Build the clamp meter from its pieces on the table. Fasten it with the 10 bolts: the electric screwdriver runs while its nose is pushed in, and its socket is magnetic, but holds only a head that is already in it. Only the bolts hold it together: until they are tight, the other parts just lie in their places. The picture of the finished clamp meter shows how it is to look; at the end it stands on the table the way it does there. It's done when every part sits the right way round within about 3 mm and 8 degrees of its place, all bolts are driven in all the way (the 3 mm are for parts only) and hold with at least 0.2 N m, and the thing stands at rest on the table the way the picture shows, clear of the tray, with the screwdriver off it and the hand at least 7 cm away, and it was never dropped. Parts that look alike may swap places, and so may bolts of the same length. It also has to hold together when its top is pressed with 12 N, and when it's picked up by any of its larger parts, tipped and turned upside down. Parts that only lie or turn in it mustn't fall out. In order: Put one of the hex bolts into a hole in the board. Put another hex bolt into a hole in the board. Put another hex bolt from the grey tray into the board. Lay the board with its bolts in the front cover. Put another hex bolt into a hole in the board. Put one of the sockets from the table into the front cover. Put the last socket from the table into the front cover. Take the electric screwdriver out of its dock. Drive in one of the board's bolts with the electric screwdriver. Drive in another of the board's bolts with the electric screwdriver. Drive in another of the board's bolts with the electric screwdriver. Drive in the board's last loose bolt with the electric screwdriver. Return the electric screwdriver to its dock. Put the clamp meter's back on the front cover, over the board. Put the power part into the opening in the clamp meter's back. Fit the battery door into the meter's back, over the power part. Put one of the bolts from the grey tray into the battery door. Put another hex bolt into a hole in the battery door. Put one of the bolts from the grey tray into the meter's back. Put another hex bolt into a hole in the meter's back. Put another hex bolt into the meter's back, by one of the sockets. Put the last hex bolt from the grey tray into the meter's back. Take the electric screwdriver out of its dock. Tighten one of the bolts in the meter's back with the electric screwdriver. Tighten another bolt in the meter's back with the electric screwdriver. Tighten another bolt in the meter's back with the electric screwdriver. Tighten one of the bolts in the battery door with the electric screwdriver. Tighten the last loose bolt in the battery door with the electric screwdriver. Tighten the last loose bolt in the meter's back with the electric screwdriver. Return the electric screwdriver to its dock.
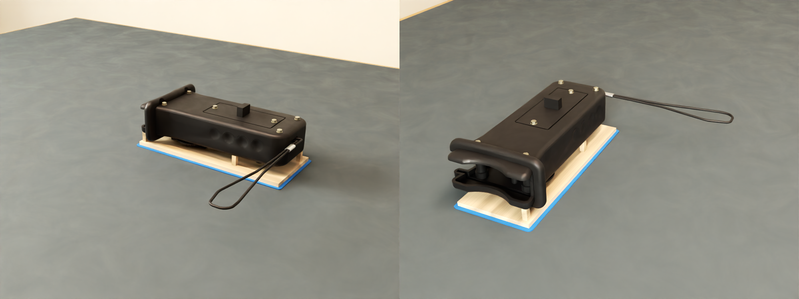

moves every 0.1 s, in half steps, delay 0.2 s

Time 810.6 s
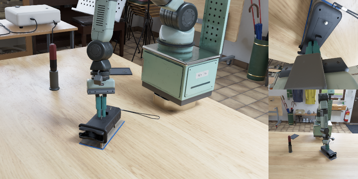C523 R481644515507596474598499520006e492510552

R501504502
R500504500
R500504500
hold
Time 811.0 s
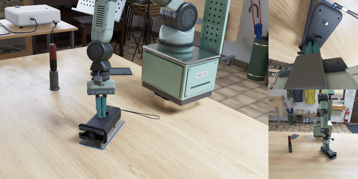C523 R481645516507596474598499520006e491511552

R500504500
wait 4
R502502499
hold
R500502500
hold
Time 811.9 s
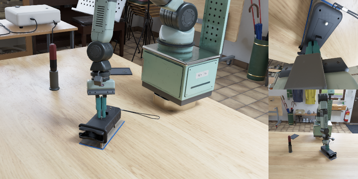C523 R481645515506596474598499520006e491511552

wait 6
R500502500500500500515
R500502500500500500504
hold
hold
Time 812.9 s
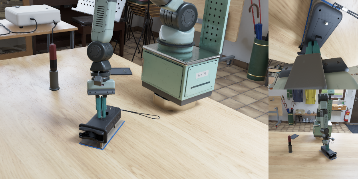C523 R482645516507596474598499520018e491511552

R500502500
hold
hold
hold
